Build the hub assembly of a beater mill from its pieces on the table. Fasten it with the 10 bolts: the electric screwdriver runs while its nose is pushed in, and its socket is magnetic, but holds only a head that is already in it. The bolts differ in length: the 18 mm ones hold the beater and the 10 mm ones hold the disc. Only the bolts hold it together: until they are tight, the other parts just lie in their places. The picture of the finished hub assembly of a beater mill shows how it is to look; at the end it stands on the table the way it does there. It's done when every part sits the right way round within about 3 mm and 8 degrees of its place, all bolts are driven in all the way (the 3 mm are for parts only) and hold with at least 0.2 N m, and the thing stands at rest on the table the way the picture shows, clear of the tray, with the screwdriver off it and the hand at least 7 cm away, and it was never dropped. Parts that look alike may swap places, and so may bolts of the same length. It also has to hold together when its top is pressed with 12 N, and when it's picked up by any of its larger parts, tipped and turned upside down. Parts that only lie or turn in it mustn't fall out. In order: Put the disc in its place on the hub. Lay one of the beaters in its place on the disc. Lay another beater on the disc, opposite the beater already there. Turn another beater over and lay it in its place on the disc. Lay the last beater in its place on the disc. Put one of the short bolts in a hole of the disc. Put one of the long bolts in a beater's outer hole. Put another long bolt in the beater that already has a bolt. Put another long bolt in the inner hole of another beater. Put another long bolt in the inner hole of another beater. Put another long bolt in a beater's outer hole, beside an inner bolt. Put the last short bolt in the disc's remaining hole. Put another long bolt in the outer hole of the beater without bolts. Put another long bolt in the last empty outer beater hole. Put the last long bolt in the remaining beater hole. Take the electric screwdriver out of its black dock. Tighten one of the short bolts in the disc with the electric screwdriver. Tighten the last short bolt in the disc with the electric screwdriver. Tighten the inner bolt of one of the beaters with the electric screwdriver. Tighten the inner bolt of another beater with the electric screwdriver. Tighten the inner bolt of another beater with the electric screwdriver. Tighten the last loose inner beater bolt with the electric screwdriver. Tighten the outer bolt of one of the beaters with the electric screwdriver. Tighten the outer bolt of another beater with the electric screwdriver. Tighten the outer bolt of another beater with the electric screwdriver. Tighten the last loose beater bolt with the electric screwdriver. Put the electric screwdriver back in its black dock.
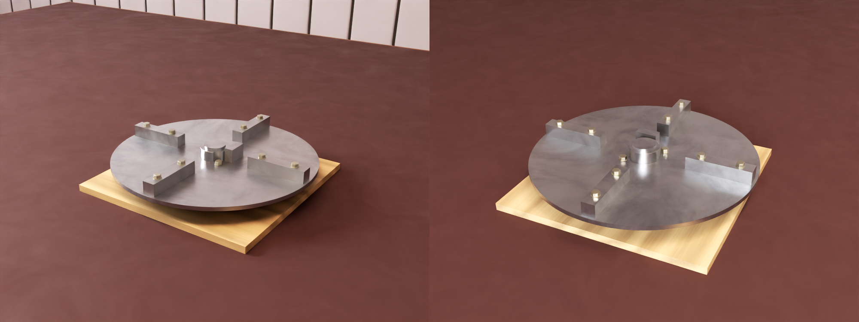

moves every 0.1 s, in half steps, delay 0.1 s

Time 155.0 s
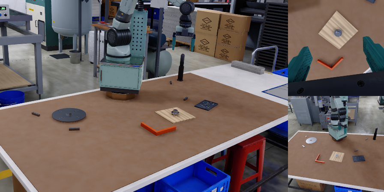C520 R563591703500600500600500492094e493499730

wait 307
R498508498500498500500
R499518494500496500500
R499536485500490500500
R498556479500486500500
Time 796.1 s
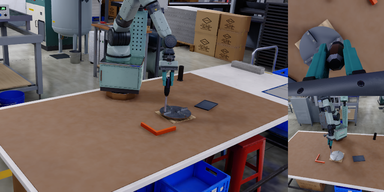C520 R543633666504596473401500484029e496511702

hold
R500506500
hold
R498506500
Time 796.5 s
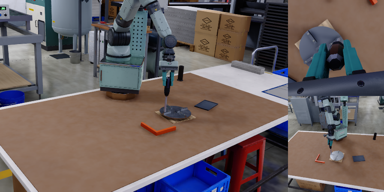C520 R543633666504596473401500485029e496511702

R498506498
hold
R500506500
hold
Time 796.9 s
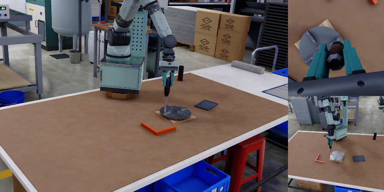C520 R543633666504596473401500484029e496512702

hold
hold
R498506500
hold
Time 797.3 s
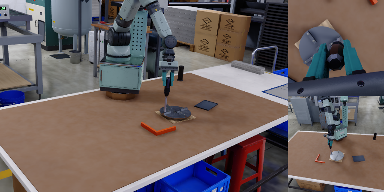C520 R543633666504596473401500485029e496512702

hold
R500506500
hold
hold
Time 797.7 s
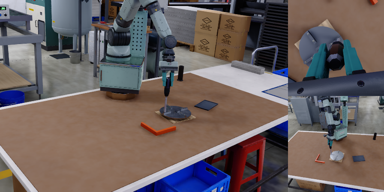C520 R543633666504596473401500485029e496512702

hold
R498506500
hold
hold
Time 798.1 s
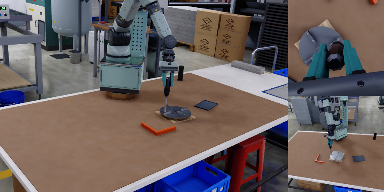C520 R543634666504596473401500484029e496512702

R500506500
hold
hold
R498506500
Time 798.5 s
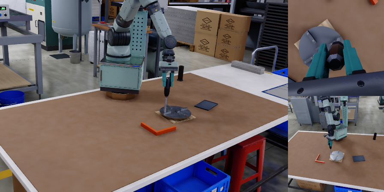C520 R543634666504596473401500484029e496512702

hold
hold
R500506500
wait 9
Re497506487
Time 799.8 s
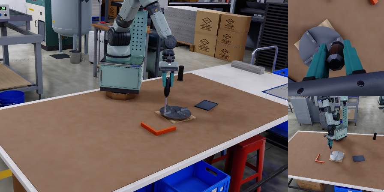C520 R543634666504596473401500484029e496512702

hold
R498508498
R500504500
R500494500
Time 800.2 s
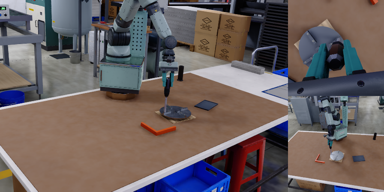C520 R543634666504596473401500485029e495512700

R500486500
R498478500
R500472502
R504482509
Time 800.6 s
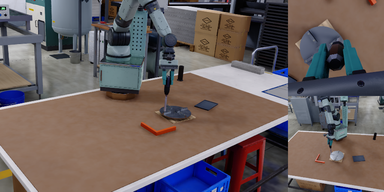C520 R543630666504596473401500485029e494511702

R508492522
R512496543
R515496566
R515498585
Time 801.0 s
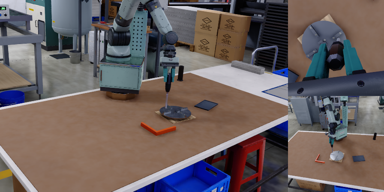C520 R545629673504596473401500485029e494509705

R516498593
R512500582
R507502567
R503502544
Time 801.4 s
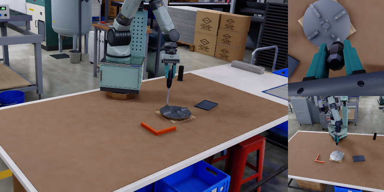C520 R548629691504596472401500485029e498506714

R501502525
hold
hold
hold
hold
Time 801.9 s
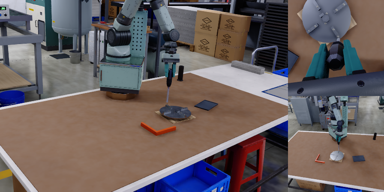C520 R548629695504596473401500485029e499506716

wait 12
R500500498
R501500494
R502502490
R502502490
R502502492
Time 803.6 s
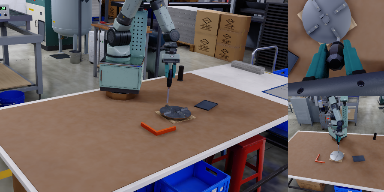C520 R548630694504596473401500485029e500506715

hold
R500502498
hold
R500502500
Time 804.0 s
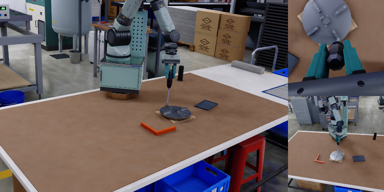C520 R549630693504596473401500485029e500507714

hold
R500502500
hold
R500502502
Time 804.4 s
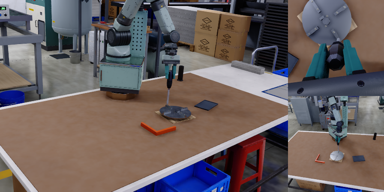C520 R549631693504596473401500485029e501507714

hold
R500502500
hold
hold
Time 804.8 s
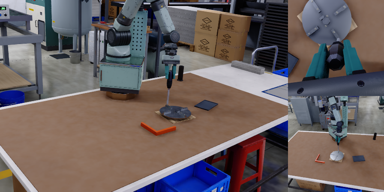C520 R549631693504596473401500485029e501507714

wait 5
R500504500
R500506500
hold
hold
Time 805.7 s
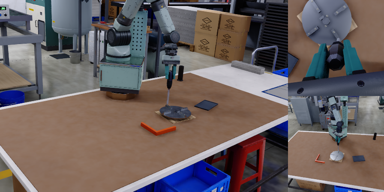C520 R549631693504596473401500485029e501507714

R498506498
hold
hold
R500504500
R500506500
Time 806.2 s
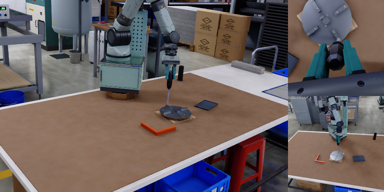C520 R549632693504596473401500485029e501507714

hold
hold
R498506500
hold
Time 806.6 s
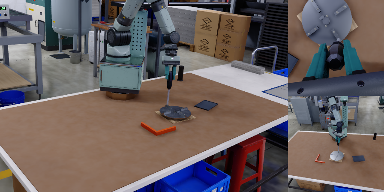C520 R549632693504596473401500485029e501507714

hold
hold
hold
R498506500
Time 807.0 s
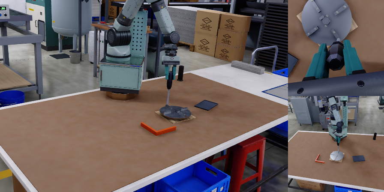C520 R549632693504596473401500484029e501508714

R498508500
R500506500
hold
hold
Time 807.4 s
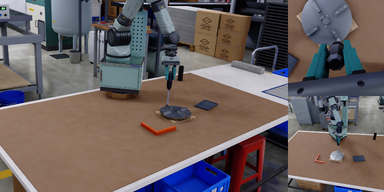C520 R549632693504596473401500484029e502508713

R498506500
hold
hold
R500506500
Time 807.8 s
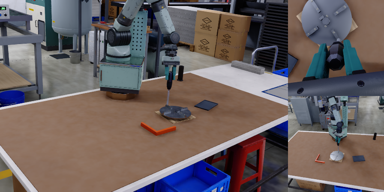C520 R549633693504596473401500485029e502508714

R500506500
hold
hold
R498506500
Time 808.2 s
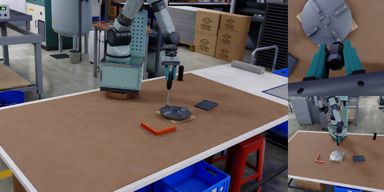C520 R549633693504596472401500484029e502508713

hold
R498508500
R500506500
hold
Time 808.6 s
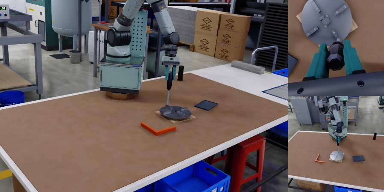C520 R549633693504596472401500485029e502508713

hold
hold
R500506500
hold
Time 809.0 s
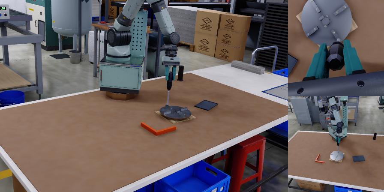C520 R549633693504596472401500484029e502508713

hold
R498506500
hold
hold
